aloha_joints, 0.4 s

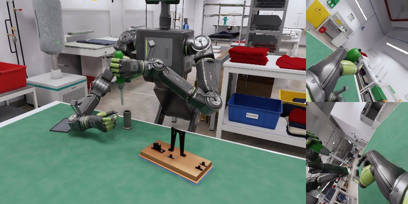R joints 39 13 -37 45 137 -86 -10, 464 -11 133, -69 68 25, 71 71 6, 3, tips 17 34 106, 18 61 108, 6 43 75, -10 40 66, -21 39 59. L joints 40 24 -49 126 -5 -44 133, 475 -60 362, 27 -96 6, -95 -28 -13, 0, tips 35 -63 103, 20 -36 70, 5 -35 70, -9 -31 65, -21 -30 63. Torso joints 390. Base. Camera 1270 567 562, -83 -42 -36, -46 89 1
[0.696, 0.414, -0.863, 2.195, -0.093, -0.762, 2.324, 0.00, 0.035, -0.063, 0.103, 0.020, -0.036, 0.070, 0.005, -0.035, 0.070, -0.009, -0.031, 0.065, -0.021, -0.030, 0.063, 0.683, 0.222, -0.643, 0.785, 2.392, -1.502, -0.172, 0.03, 0.017, 0.034, 0.106, 0.018, 0.061, 0.108, 0.006, 0.043, 0.075, -0.010, 0.040, 0.066, -0.021, 0.039, 0.059, 0.390, 0.000, 0.000, 0.000]

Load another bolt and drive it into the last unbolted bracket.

[0.696, 0.478, -0.777, 2.070, -0.098, -0.681, 2.346, 0.00, 0.034, -0.066, 0.101, 0.020, -0.044, 0.055, 0.005, -0.046, 0.059, -0.010, -0.043, 0.053, -0.021, -0.039, 0.048, 0.682, 0.223, -0.643, 0.789, 2.393, -1.500, -0.171, 0.03, 0.017, 0.034, 0.107, 0.018, 0.060, 0.108, 0.006, 0.043, 0.075, -0.010, 0.040, 0.066, -0.021, 0.039, 0.059, 0.389, 0.000, 0.000, 0.000]
